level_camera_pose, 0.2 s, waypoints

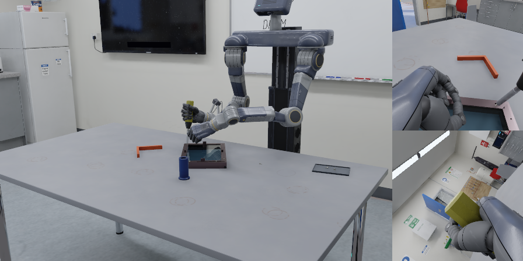R -63 383 1962, -34 -33 -88, -90 -14 40, 0, tips 36 64 103, 20 35 71, 6 34 71, -9 29 68, -21 28 66. L -17 513 1877, -28 74 61, 94 9 32, 0, tips 18 -40 106, 20 -50 107, 6 -44 68, -10 -41 61, -21 -40 55. Base. Camera 602, -1 24 97, 100 2 0
R484596741466467412410486540000t500500500i500500500m500500500r500500500l500500500 L496628719472574561594509532000t500500500i500500500m500500500r500500500l500500500 B500500500

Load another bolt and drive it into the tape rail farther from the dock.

R485596741466467412409486540000t497509494i502509482m500512486r499514485l498512480 Lt500498498i500501499m500500499
